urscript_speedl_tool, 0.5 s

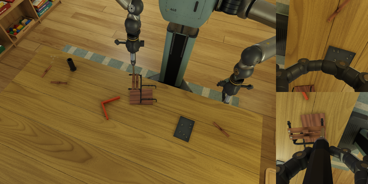R -26 820 740, -1 100 -2, 2 2 100, 21, tips 0 -22 144, 23 78 145, 0 17 145, -23 78 145. L 455 879 522, 0 100 0, -20 0 -98, 0, tips 0 7 128, 23 -81 144, 0 -4 130, -23 -80 144. Base. Camera 1143, 0 85 53, 100 0 0

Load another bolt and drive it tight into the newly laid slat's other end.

speedl(in_tool([0.001, 0.001, 0.009, 0.00, 0.00, 0.00]), a=5) # right
rq_move(242) # right
set_thumb([0.000, 0.000, 0.000]) # right
set_index([0.000, 0.000, 0.000]) # right
set_middle([0.000, 0.000, 0.000]) # right
set_ring([0.000, 0.000, 0.000]) # right
speedl(in_tool([0.000, 0.000, 0.000, 0.00, 0.00, 0.00]), a=5) # left
rq_move(255) # left
set_thumb([0.000, 0.000, 0.000]) # left
set_index([0.000, 0.000, 0.000]) # left
set_middle([0.000, 0.000, 0.000]) # left
set_ring([0.000, 0.000, 0.000]) # left
set_base([0.000, 0.000, 0.000])
